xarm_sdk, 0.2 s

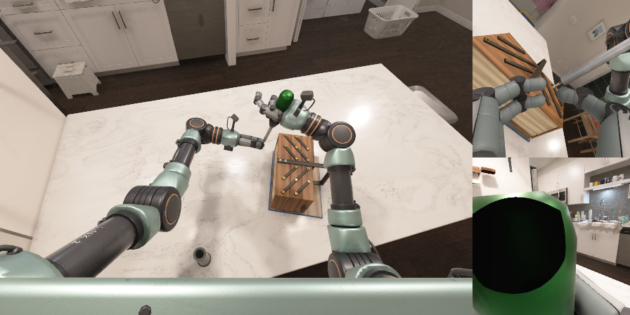R 580 -57 412, 50 85 17, 86 -51 0, 0, tips 0 5 137, 12 -31 60, -12 -32 62. L 556 -95 220, -13 -98 -16, -68 -3 73, 13, tips 0 16 130, 12 -14 131, -12 -14 131. Base. Head 0 56. Camera 126 -1 785, 56 0 -83, 0 -100 0
right.set_servo_cartesian([579.9, -57.4, 411.6, 0.6, -80.4, -121.2])
right.set_gripper_position(0)
right.move_thumb(0.0, 5.4, 136.9)
right.move_index(11.5, -30.7, 59.7)
right.move_middle(-11.5, -31.5, 62.1)
left.set_servo_cartesian([555.8, -94.6, 220.4, 102.1, -41.5, -15.5])
left.set_gripper_position(86)
left.move_thumb(0.0, 15.6, 129.5)
left.move_index(11.5, -14.3, 130.9)
left.move_middle(-11.5, -14.2, 130.7)
base.move(0.0, 0.0, 0.0)
head.move(0.1, 56.0)

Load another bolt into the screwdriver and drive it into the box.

right.set_servo_cartesian([579.2, -57.9, 416.4, 0.6, -80.9, -121.2])
right.move_thumb(0.0, 18.0, 130.3)
right.move_index(11.5, 12.3, 20.9)
right.move_middle(-11.5, 10.5, 19.9)
left.set_servo_cartesian([556.4, -93.1, 218.0, 102.1, -41.6, -15.5])
left.set_gripper_position(88)
left.move_thumb(0.0, 15.4, 129.8)
left.move_index(11.5, -14.6, 131.1)
left.move_middle(-11.5, -13.9, 130.7)
head.move(0.1, 56.1)
